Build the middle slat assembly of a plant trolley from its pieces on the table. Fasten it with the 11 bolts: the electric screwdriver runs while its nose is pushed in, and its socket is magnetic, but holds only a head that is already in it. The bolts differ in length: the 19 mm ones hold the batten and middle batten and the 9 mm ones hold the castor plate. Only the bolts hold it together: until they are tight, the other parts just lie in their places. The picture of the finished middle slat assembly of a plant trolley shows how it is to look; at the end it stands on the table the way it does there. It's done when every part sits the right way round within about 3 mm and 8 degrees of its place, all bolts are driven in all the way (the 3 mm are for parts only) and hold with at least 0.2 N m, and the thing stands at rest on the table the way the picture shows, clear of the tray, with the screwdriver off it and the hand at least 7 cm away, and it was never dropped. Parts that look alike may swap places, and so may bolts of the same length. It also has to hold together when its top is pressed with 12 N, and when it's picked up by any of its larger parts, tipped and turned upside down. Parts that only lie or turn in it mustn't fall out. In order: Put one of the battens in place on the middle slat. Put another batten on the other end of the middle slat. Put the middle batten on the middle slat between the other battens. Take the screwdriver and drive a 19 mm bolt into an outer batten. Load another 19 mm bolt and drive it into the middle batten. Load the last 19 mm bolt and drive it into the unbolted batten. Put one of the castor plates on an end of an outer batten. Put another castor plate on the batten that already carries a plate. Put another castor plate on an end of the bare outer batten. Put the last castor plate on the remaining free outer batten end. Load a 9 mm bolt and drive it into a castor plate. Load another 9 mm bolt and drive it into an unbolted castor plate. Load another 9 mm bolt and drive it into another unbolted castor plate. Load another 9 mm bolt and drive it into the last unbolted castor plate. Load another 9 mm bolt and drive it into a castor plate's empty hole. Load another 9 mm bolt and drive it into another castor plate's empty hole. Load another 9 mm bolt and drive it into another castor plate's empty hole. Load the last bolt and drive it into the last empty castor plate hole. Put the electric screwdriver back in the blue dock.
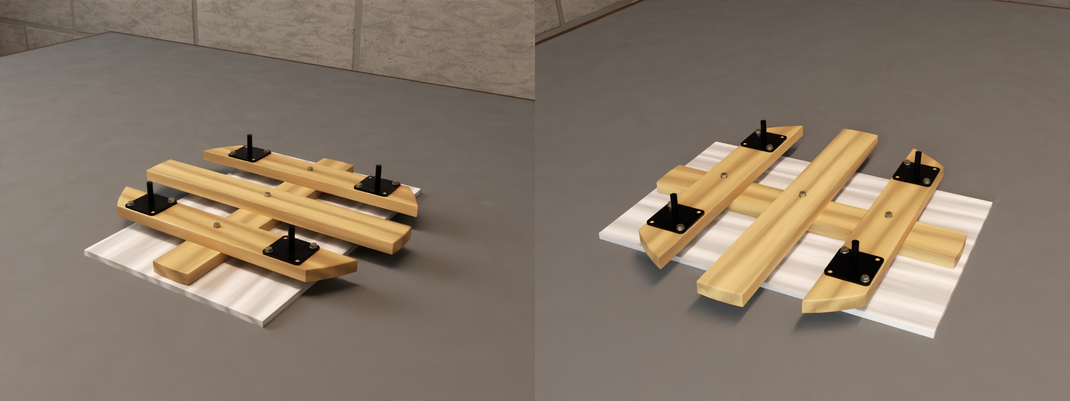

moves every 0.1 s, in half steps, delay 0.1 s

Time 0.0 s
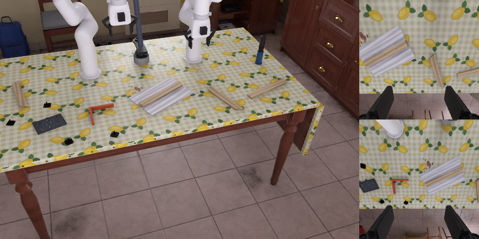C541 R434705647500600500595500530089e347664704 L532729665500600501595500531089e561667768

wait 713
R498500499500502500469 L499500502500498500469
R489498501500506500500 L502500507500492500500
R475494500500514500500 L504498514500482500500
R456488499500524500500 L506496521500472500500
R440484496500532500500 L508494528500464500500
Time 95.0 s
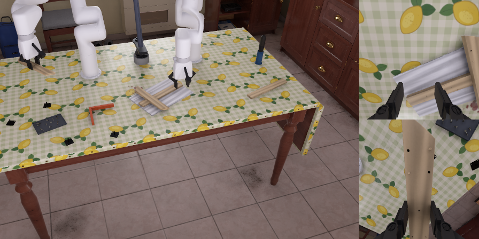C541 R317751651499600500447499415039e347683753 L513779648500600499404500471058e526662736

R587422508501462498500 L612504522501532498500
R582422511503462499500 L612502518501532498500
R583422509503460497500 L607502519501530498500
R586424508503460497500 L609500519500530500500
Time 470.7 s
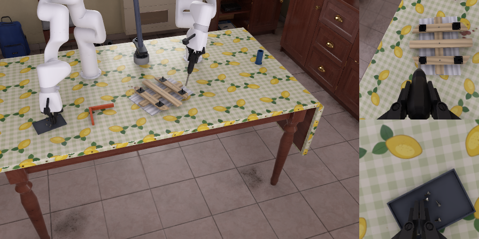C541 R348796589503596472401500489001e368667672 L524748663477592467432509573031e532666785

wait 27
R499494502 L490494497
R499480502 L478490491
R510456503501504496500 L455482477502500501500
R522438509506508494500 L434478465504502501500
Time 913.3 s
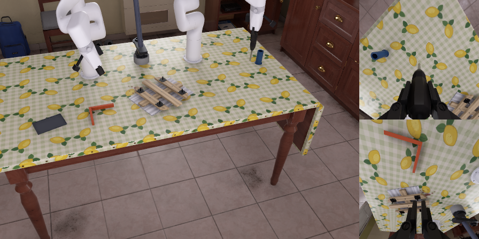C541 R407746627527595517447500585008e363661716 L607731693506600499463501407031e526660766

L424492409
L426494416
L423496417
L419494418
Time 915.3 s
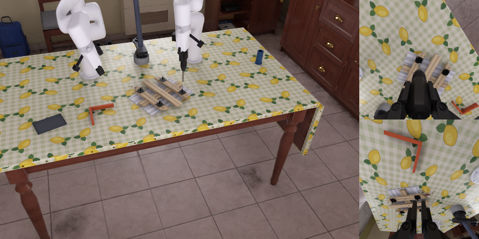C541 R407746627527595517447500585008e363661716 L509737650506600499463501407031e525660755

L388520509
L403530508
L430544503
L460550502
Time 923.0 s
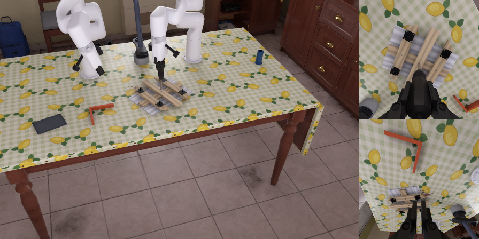C541 R407746627527595517447500585008e363661716 L481753652506600499463501407031e524661744

L501508498
L500508500
L498504499
L500504500
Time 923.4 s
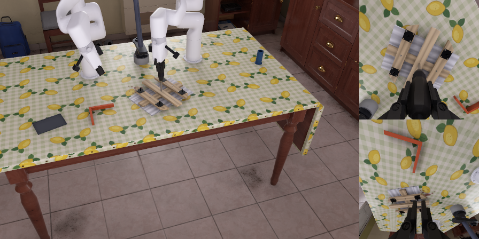C541 R407746627527595517447500585008e363661716 L482754652506600499463501407031e524661743

L500504500
L502504501
L501506503
L501510503
L501512503
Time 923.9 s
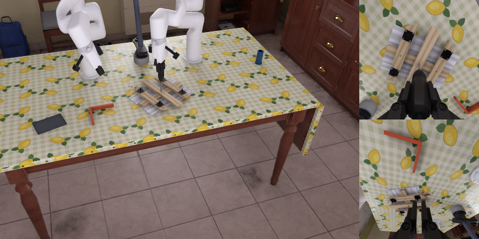C541 R407746627527595517447500585008e363661716 L481755652505600499463501407031e524661743

L503514505
L503514505
L503516505
hold
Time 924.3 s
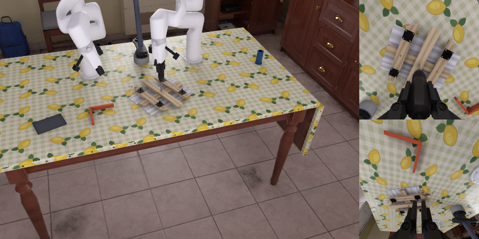C541 R407746627527595517447500585008e363661716 L482756652506600498463501407031e525661743

hold
L501510503
hold
L500510500
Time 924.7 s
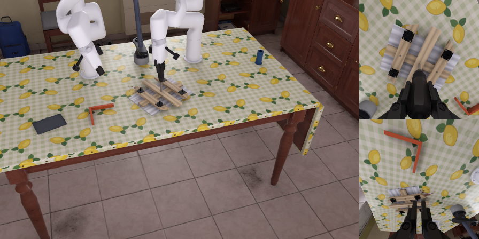C541 R407746627527595517447500585008e363661716 L482756652506600498463501407031e525661743

hold
L500510500
L500510500
hold
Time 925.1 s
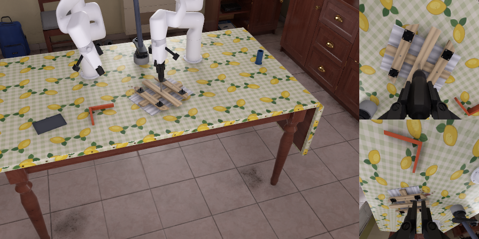C541 R407746627527595517447500585008e363661716 L481756652506600499463501407031e525661742

hold
hold
hold
hold
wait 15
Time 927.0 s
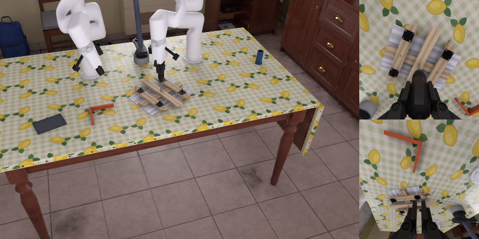C541 R407746627527595517447500585008e363661716 L481757651506600499463502407031e525661742

hold
hold
hold
hold
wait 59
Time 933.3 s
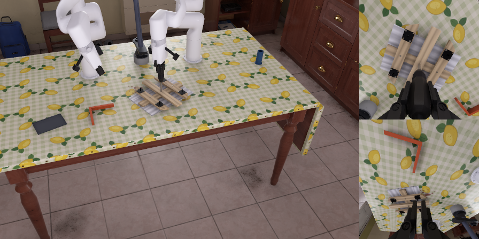C541 R407746627527595517447500585008e363661716 L481757651506600499463502407031e525661742

hold
hold
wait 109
L503510503
L508506507497500503500
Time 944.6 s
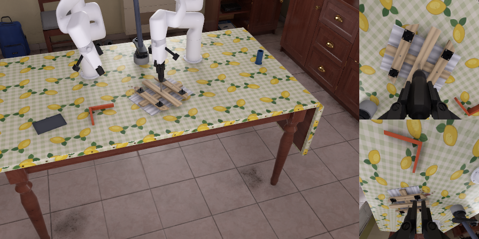C541 R407746627527595517447500585008e363661716 L481757651506600499463501407031e525661742

L517504514493500508500
L526504518491500514500
L531506522488500517500
L532508525486500519500
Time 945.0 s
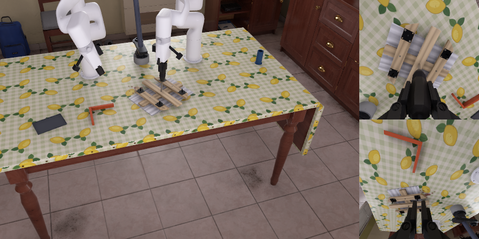C541 R407746627528595517447500585008e363661716 L486756654494599492463490408031e524660753

L532510525486500519500
L531512522488498519500
L527512521488498517500
L522510517490500513500
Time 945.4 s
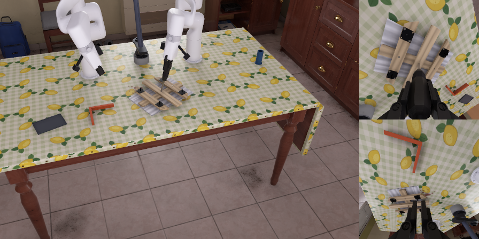C541 R407746627528595517447500585008e363661716 L491757658479596482466476409031e525660763

L515504513493500508500
L508490507497500503500
L506472506500498500500
L515448507504496501500
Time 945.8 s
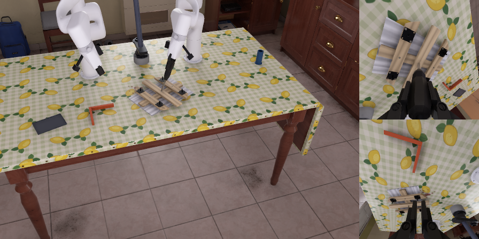C541 R407746627528595517447500585008e363661716 L493757660474594477467469411031e526661770

L533436516504490501500
L559448531508480502500
L581468548512474502500
L598484556516468503500
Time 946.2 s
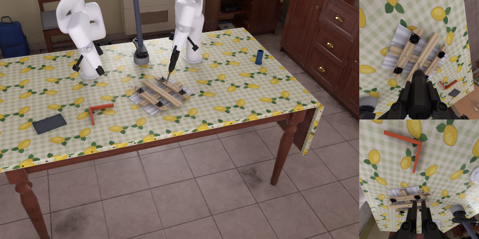C541 R407746627528595517447500585008e363661716 L502747665476595478477473407031e525664779

L595484557514468502500
L597486558515468500500
L597486558513468500500
L600486556513468500500
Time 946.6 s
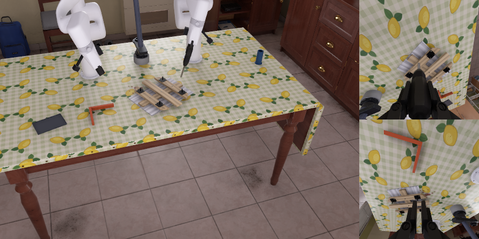C541 R407746627528595517447500585008e363661716 L521744676479596483499482402031e521670791

L597484558513468500500
L595486557515468500500
L597484558513468498500
L599484558513466498500
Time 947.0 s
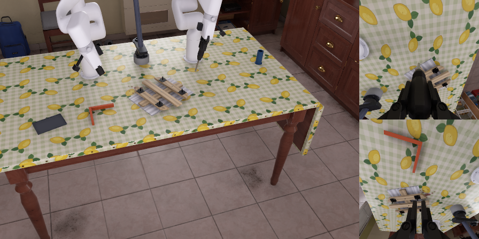C541 R407746627528595517447500585008e363661716 L543741690483598487524492403031e512674796

L598484556511466497500
L598486556511466499500
L598486556511468497500
L597484558511468497500
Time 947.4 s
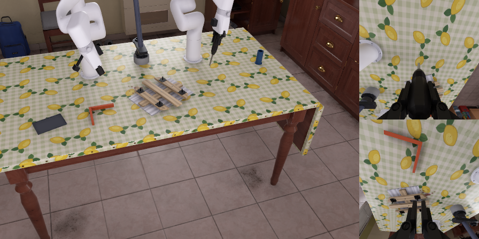C541 R407746627528595517447500585008e363661716 L561738700486599490543497410031e508674793

L597484558511466497500
L597486558509466497500
L600484556510466495500
L597486558509468497500
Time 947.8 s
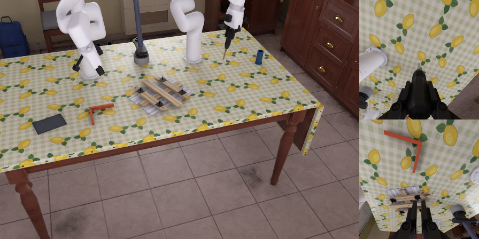C541 R407746627527595517447500585008e363661716 L582735713490599495565503424031e507670784

L599484558510466495500
L595486557508466494500
L598484556508466494500
L596486555508468496500
